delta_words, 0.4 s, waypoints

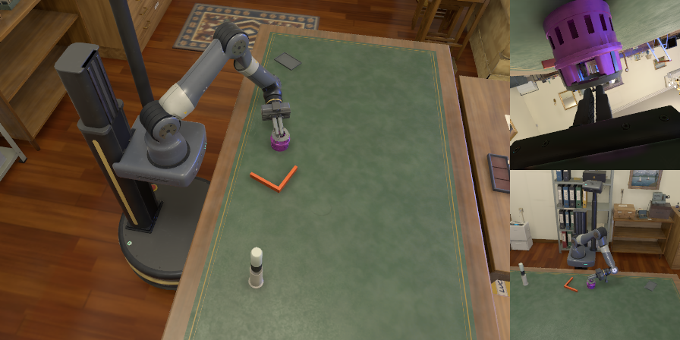R 99 1114 1003, 12 21 -97, 99 -2 12, 6. Base. Camera 1205, 0 80 59, 100 0 0

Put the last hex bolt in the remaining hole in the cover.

R left 1 up 7 tipaway 0 close 6 B500500500
